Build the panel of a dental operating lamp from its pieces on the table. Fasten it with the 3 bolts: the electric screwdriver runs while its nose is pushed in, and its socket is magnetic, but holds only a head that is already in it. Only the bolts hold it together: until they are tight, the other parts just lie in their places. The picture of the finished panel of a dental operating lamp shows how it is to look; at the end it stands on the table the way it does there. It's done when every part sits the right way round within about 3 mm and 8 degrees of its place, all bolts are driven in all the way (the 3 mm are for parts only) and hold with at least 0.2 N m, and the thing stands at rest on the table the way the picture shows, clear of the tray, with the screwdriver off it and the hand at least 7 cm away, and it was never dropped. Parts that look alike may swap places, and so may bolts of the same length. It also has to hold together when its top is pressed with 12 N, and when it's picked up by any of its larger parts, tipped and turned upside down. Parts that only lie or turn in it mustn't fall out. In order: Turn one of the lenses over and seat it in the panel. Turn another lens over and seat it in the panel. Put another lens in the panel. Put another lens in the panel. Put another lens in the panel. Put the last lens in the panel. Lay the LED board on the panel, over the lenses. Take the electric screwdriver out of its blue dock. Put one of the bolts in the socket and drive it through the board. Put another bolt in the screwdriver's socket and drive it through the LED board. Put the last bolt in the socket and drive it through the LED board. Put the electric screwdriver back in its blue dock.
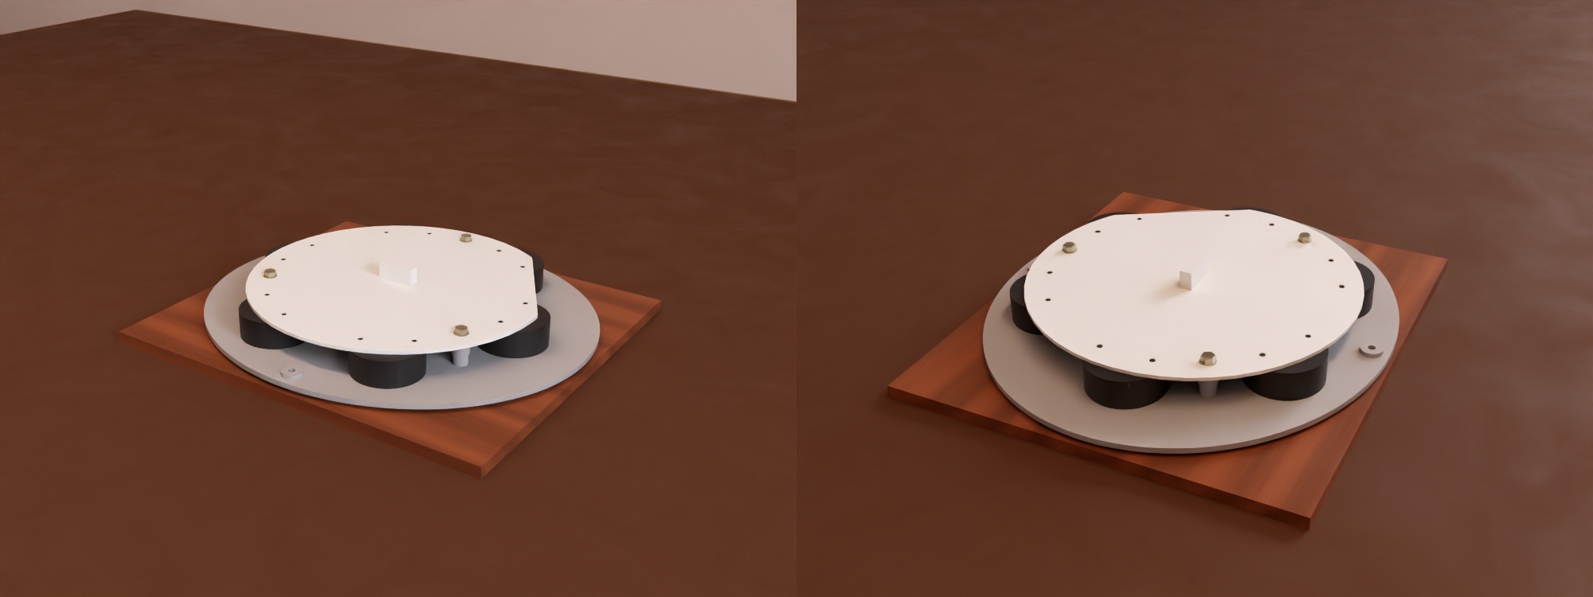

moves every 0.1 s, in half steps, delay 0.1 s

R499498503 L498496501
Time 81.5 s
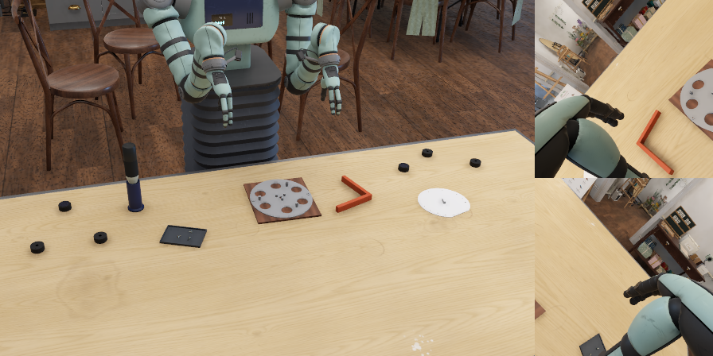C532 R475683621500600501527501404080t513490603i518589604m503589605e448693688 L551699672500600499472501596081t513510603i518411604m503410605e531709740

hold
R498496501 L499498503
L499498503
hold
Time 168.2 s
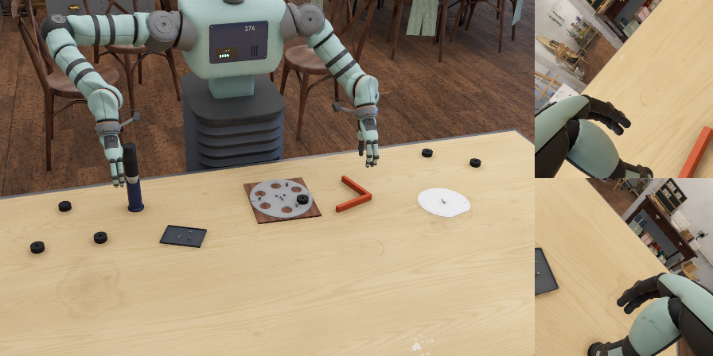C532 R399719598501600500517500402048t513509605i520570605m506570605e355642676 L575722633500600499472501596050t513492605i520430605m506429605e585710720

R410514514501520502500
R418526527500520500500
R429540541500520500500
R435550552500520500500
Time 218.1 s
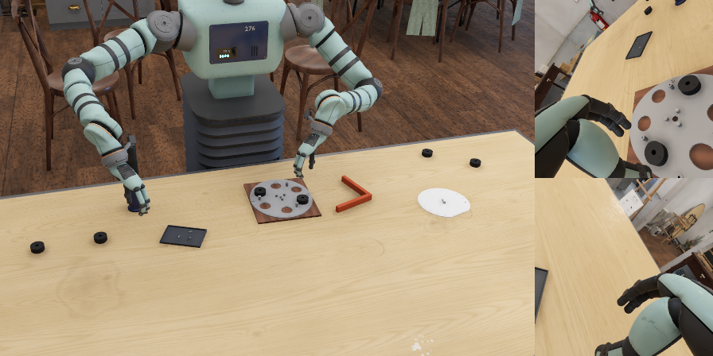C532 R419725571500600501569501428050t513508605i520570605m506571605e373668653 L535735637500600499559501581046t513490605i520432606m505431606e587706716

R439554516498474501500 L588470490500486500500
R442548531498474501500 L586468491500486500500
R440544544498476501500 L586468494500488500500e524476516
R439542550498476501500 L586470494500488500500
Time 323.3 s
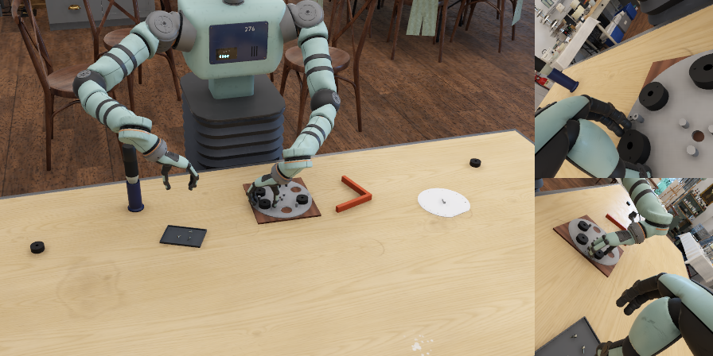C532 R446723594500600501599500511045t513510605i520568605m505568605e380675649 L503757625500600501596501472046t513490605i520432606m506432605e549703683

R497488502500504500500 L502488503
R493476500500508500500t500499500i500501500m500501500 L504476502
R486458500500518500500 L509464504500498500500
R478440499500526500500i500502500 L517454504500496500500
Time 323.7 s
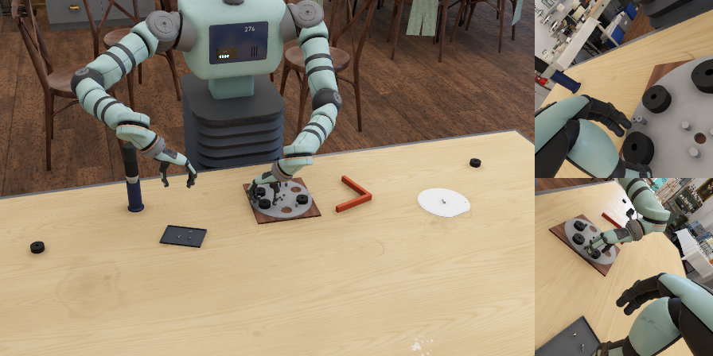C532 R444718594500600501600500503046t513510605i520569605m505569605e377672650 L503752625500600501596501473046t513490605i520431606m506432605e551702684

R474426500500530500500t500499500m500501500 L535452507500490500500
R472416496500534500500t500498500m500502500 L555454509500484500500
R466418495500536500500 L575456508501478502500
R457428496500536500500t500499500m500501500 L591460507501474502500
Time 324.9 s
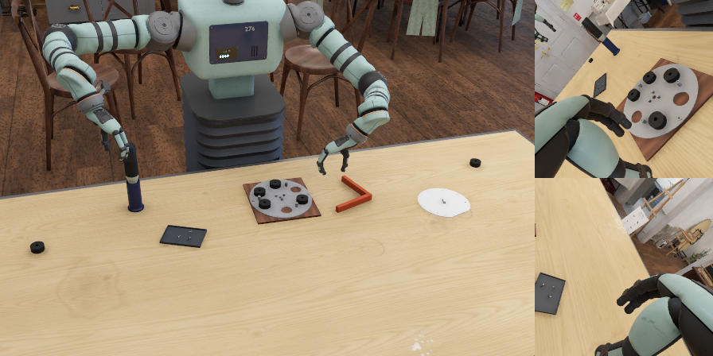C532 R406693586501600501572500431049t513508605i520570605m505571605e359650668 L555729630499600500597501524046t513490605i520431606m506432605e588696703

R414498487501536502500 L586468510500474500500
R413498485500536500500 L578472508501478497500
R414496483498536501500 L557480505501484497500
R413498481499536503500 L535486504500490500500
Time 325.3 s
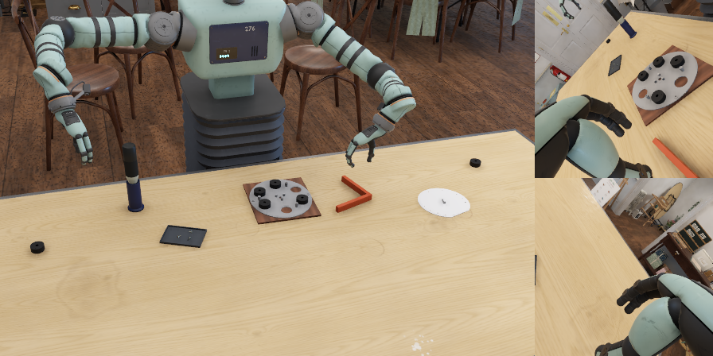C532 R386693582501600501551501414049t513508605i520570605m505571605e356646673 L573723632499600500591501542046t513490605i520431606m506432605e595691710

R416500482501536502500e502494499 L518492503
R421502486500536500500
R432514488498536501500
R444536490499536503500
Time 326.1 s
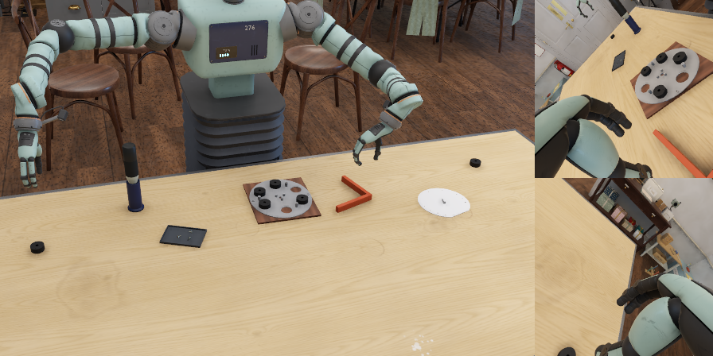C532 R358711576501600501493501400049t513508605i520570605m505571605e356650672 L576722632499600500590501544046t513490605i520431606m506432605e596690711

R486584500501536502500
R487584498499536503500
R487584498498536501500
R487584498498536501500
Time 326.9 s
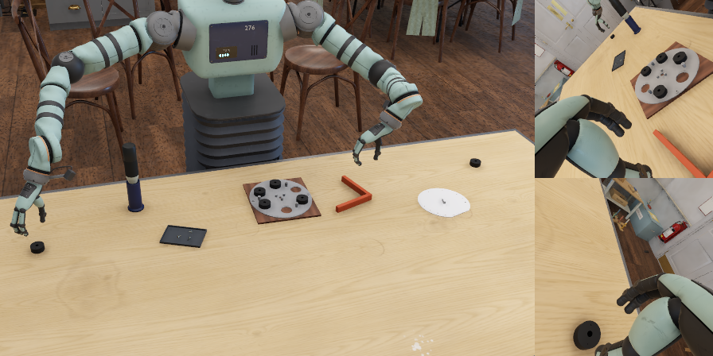C532 R351745575502600501446502416049t513508605i520570605m505571605e363669663 L576722632499600500590501544046t513490605i520431606m506432605e596690711

R501514502498506501500
hold
hold
hold
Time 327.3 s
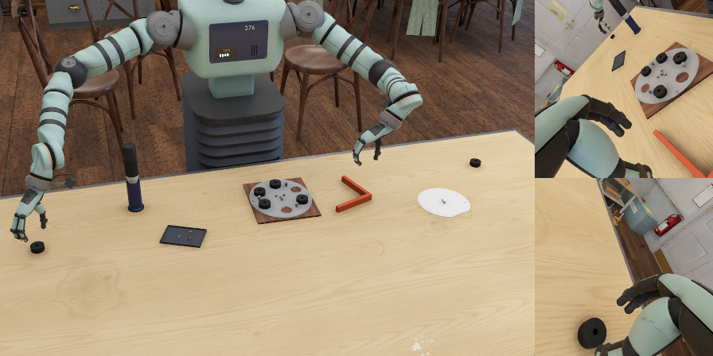C532 R351747575501600501444501417049t513508605i520570605m505571605e364671663 L576722632499600500590501544046t513490605i520431606m506432605e596690711

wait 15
R499498503
R501506502
R503514501
R503524501
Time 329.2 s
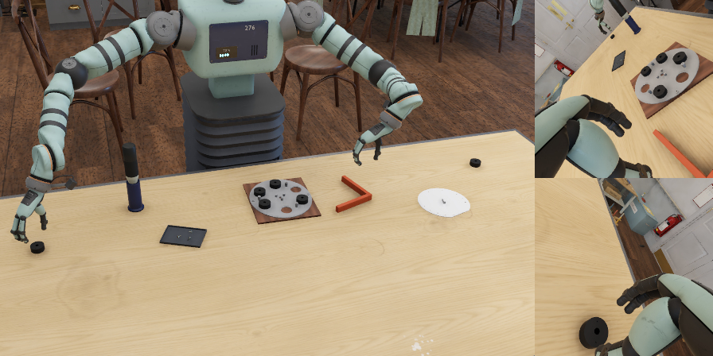C532 R351749575501600501444501417049t513508605i520570605m505571605e365672662 L576722632499600500590501544046t513490605i520431606m506432605e596690711

R501532502499500503500
R502532503
R501526502
R501518502
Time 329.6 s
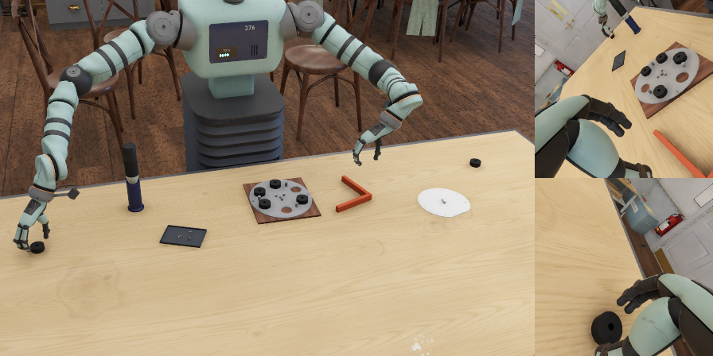C532 R351756575500600501444501417049t513508605i520570605m505571605e368677661 L576722632499600500590501544046t513490605i520431606m506432605e596690711

R501510502
hold
hold
Rt500503500i500497500m500497500
Rt500508500i500491500m500492500
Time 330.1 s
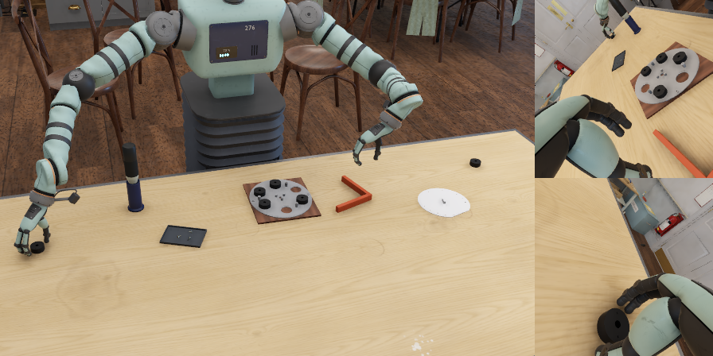C532 R351759575500600500444500417049t513508605i520570605m505570605e369679660 L576722632499600500590501544046t513490605i520431606m506432605e596690711

Rt500512500i500488500m500488500
Rt500511500i500488500m500488500
Rt500511500i499488500m500488500
Rt500501499i499500499m500500499
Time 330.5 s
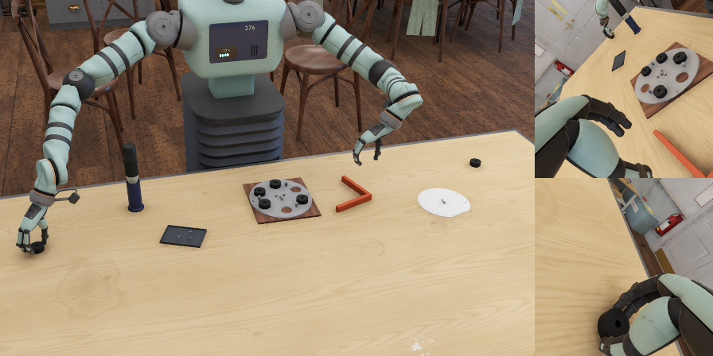C532 R351759575500600500444500417030t513516605i521560606m505560606e369679660 L576722632499600500590501544046t513490605i520431606m506432605e596690711

Rt501506498i499499499m500500498
R502498503t501509498m500499498
Ri499497499
Rt501508499i499495499m500495499
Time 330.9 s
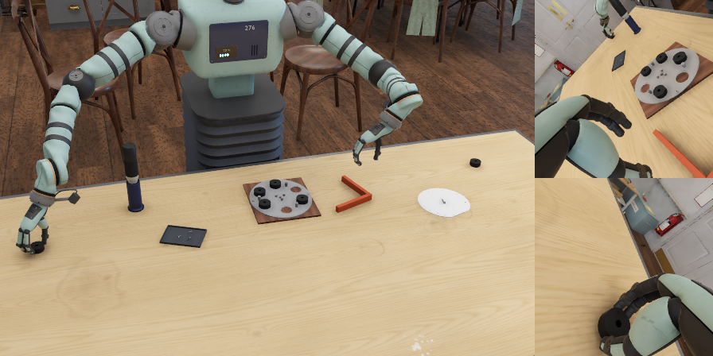C532 R351759575500600500444500417030t513517604i520560605m505561605e369679660 L576722632499600500590501544046t513490605i520431606m506432605e596690711

hold
hold
Rm500496499
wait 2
Rt500508498
hold
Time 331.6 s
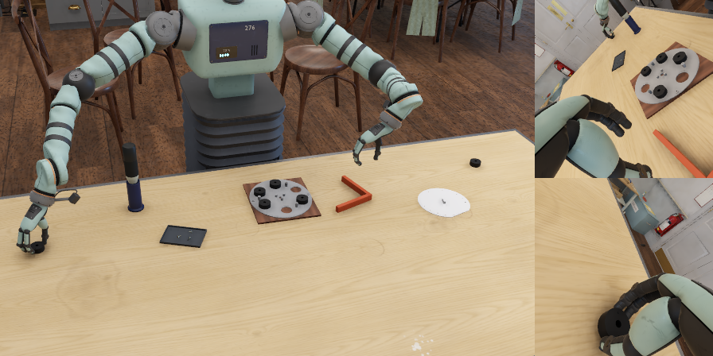C532 R351759575500600500444500417030t513517604i520560605m505560605e369679660 L576722632499600500590501544046t513490605i520431606m506432605e596690711

hold
Rt500508499
hold
hold
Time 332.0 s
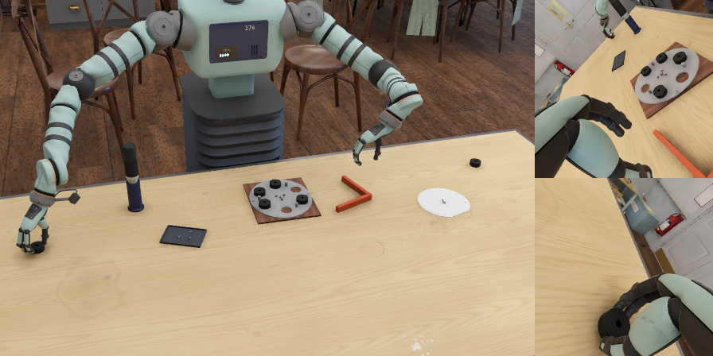C532 R351759575500600500444500417030t513517604i520560605m505560605e369679660 L576722632499600500590501544046t513490605i520431606m506432605e596690711

hold
hold
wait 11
R501488502
R501476502
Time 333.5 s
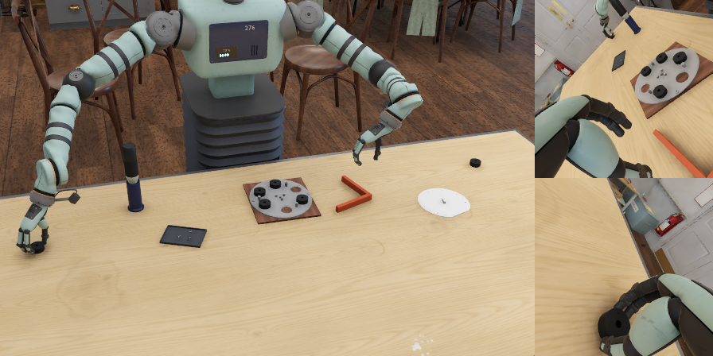C532 R351759575500600500444500417030t512517604i520560605m505560605e369679660 L576722632499600500590501544046t513490605i520431606m506432605e596690711

R502462503
R506452506500498500500e480464505
R522444510500492500500
R541440513499486498500
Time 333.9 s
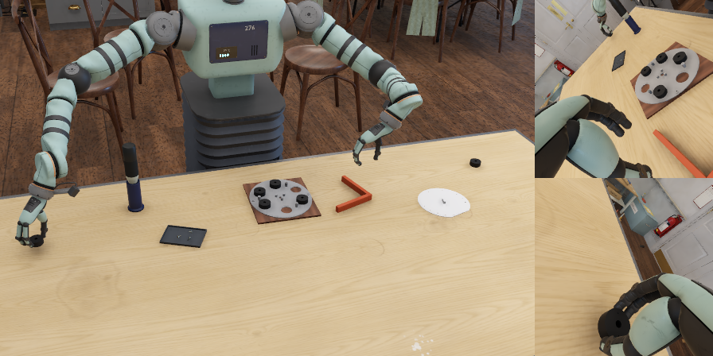C532 R351752575500600500444500417030t512517604i520560605m505560605e366674661 L576722632499600500590501544046t513490605i520431606m506432605e596690711

R561442519499480498500i500496499
R577446525502476499500
R584450526502474499500
R584452526502472499500
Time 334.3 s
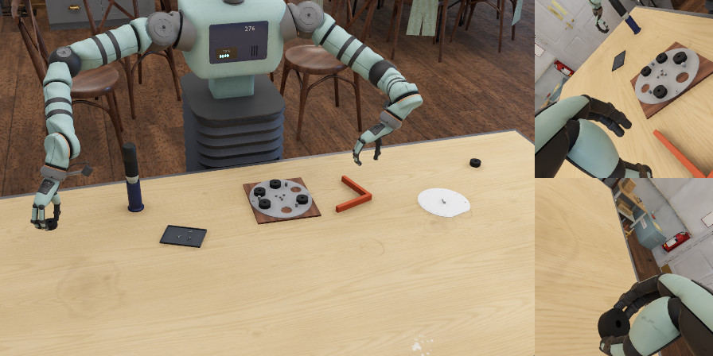C532 R364740578500600500457500410030t512517604i520559605m505560605e360664666 L576722632499600500590501544046t513490605i520431606m506432605e596690711

R585452527502470499500
R585450527501472497500
R583450524499472498500
R584450521500470500500
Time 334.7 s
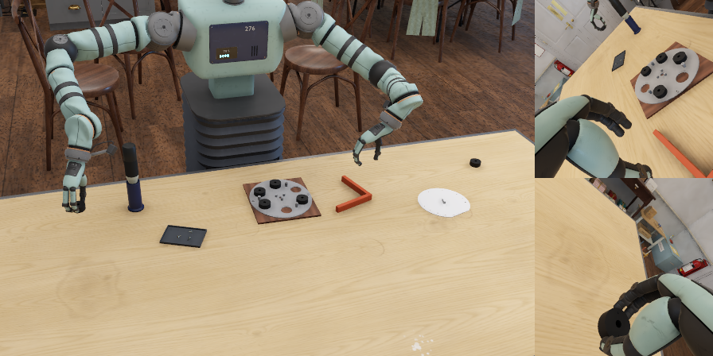C532 R382730584500600500476500403030t512517604i520559605m505560605e358656669 L576722632499600500590501544046t513490605i520431606m506432605e596690711

R589458523502470499500
R591466526501472497500
R592476528501472497500
R593486529502472499500
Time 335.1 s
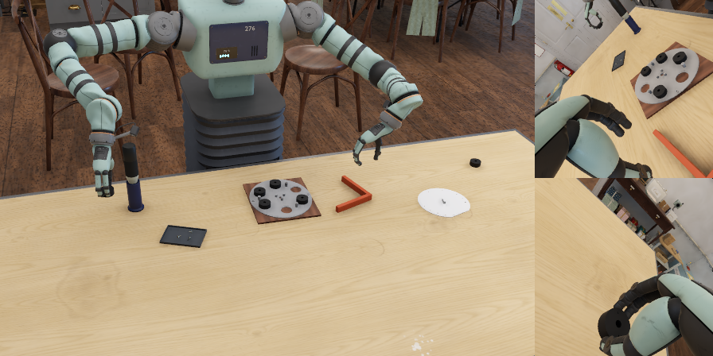C532 R404721589500600499501499400030t512517604i520559605m505560605e358654668 L576722632499600500590501544046t513490605i520431606m506432605e596690711

R597492527500472500500e518514472
R597496527499472498500
R597496527501470497500
R595496528502470499500
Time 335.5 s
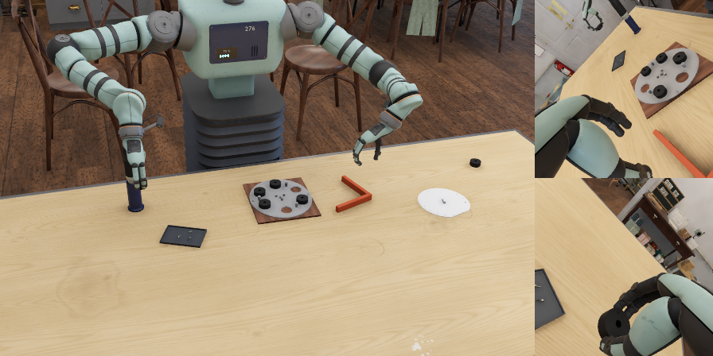C532 R425720595500600499523499403030t512517604i520559605m505560605e363658662 L576722632499600500590501544046t513490605i520431606m506432605e596690711

R594496527500472500500
R594498527499472498500
R595500528499472498500
R597500527499472498500
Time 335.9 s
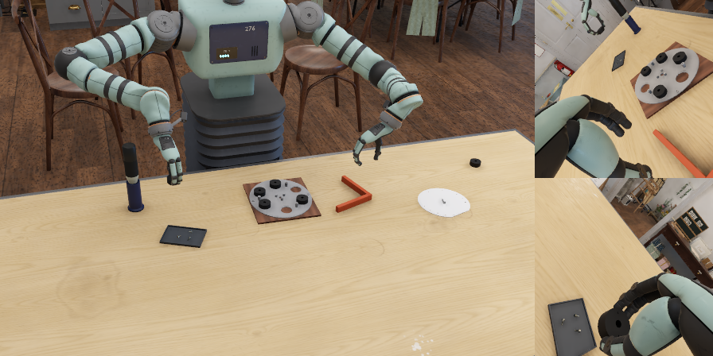C532 R444720600500600500541499409030t512517604i520559605m505560605e368663656 L576722632499600500590501544046t513490605i520431606m506432605e596690711

R595502528500472500500
R592504530500472500500
R588512528501472497500
R585524527501472497500
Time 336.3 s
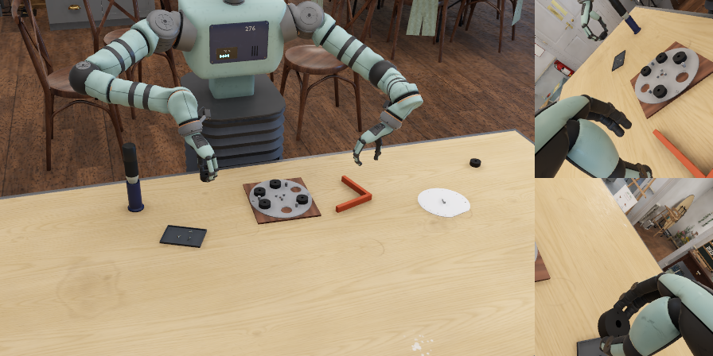C532 R465721606500600499560499420030t512517604i520559605m505560605e380670647 L576722632499600500590501544046t513490605i520431606m506432605e596690711

R587532526499472498500
R587538524499472498500
R585544523499472498500
R583546524499472498500
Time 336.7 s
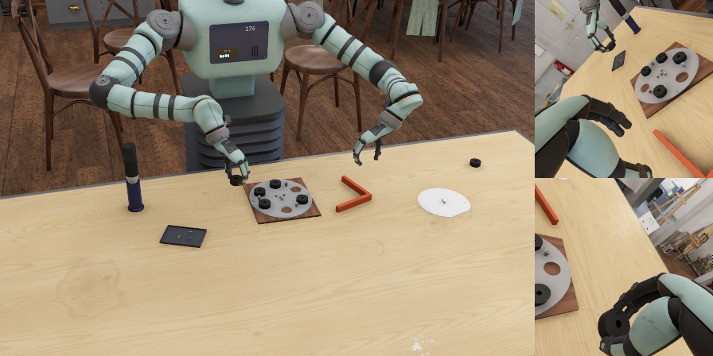C532 R485728612501600500576499435030t512517604i520559605m505560605e394678642 L576722632499600500590501544046t513490605i520431606m506432605e596690711

R583544524499474498500
R581540525499474498500
R579540524499474498500
R573544523499474498500
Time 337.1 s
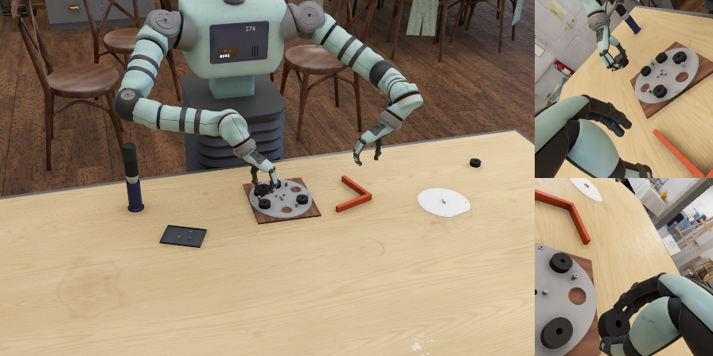C532 R505739617501600500588499452030t512517604i520559605m505560605e410686641 L576722632499600500590501544046t513490605i520431606m506432605e596690711

R557542516499478498500
R540540511499486498500
R523538507499492498500
R508534505e519512507
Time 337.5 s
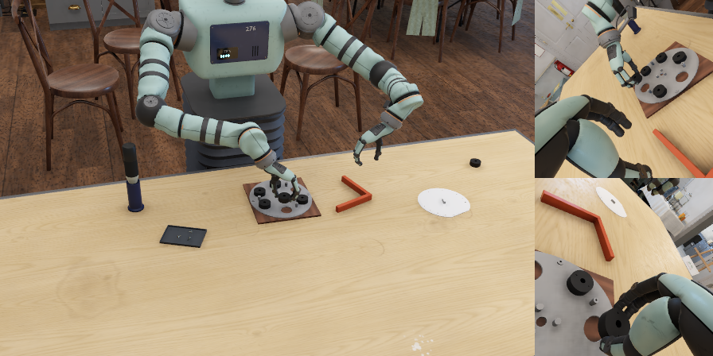C532 R518749621501600500594499467030t512517604i520559605m505560605e424691642 L577722632499600500590501544046t513490605i520431606m506432605e596690711

R499522503
R497512499
hold
hold
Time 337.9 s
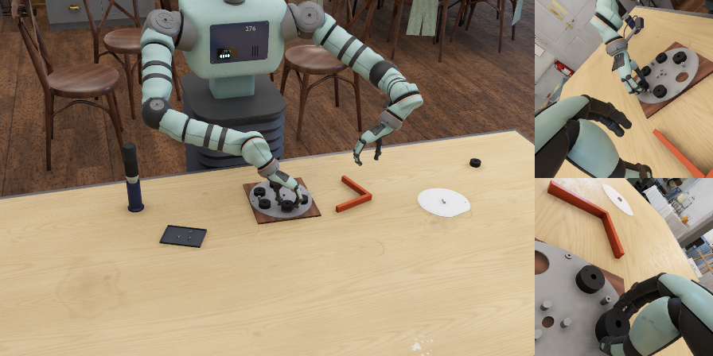C532 R520755621502600500595498468030t512517604i520559605m505560605e426693643 L576722632499600500590501544046t513490605i520431606m506432605e596690711

hold
hold
hold
hold
hold
hold
hold
hold
Rt501508499
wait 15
R497500502501502502500
R498502501
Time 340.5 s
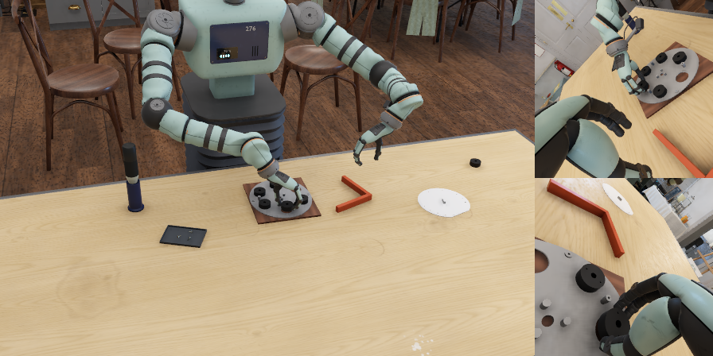C532 R520755621502600500595498468030t513517605i520559605m505560605e426693643 L576722632499600500590501544046t513490605i520431606m506432605e596690711

R498502501499502503500
R497504502499502503500
R497504502
R498502501
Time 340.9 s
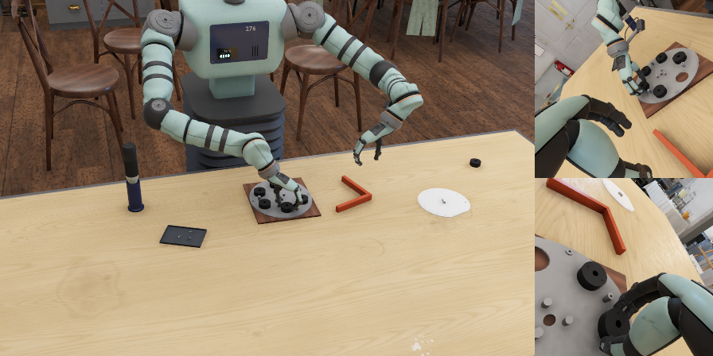C532 R520756621500600500594500467030t513517605i520559605m505560605e427693643 L576722632499600500590501544046t513490605i520431606m506432605e596690711

hold
Rm500497500
hold
hold
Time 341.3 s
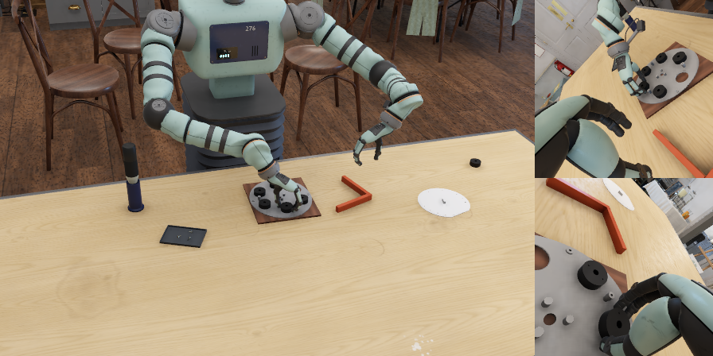C532 R519757621500600500594500467030t513517605i520559605m505559605e427693644 L576722632499600500590501544046t513490605i520431606m506432605e596690711

hold
hold
hold
Rm500497499
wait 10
Ri500497500
hold
hold
hold
hold
hold
hold
hold
Rt500504500i500499500m500499500
Rt500499500i500501500m500501500
hold
Rt500498500i500502500m500502500
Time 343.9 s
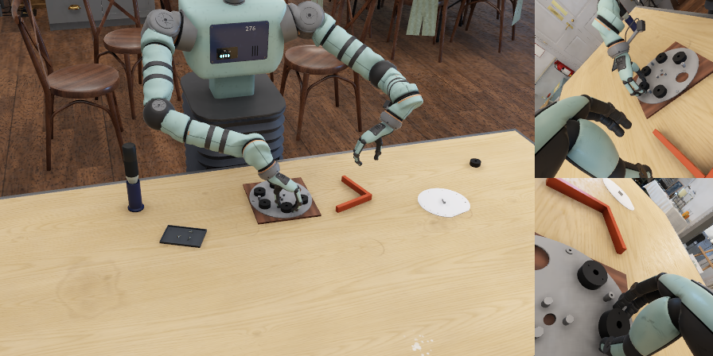C532 R520757621500600500594500467031t512516605i521559605m505560605e428693644 L576722632499600500590501544046t513490605i520431606m506432605e596690711

Rt500498500i500502500m500502500
Rt500497500i500504500m500504500
Rt500494500i500507500m500507500
Rt500496500i499506500
